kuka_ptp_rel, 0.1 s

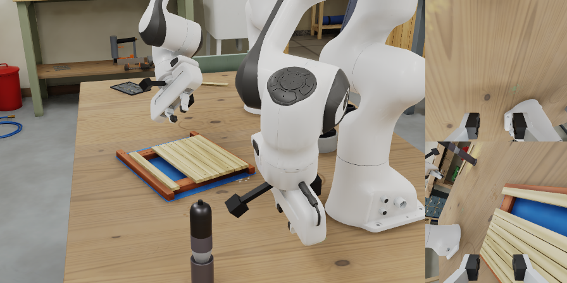R joints -1 15 39 141 105 37 -95, 417 10 147, 0 85 -53, 54 -45 -71, 36. L joints -20 -10 -24 158 5 48 -40, 306 567 147, -13 -30 -95, 13 -95 28, 36. Camera 587 1299 625, -18 -90 -40, -98 21 -2

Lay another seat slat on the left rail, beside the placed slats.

R: PTP_REL {A1 -1.50, A2 -0.45, A3 -0.88, A4 1.06, A5 0.28, A6 4.75, A7 -7.75}
L: PTP_REL {A1 -0.26, A2 3.31, A3 -0.87, A4 -2.26, A5 0.53, A6 -1.88, A7 -3.51}
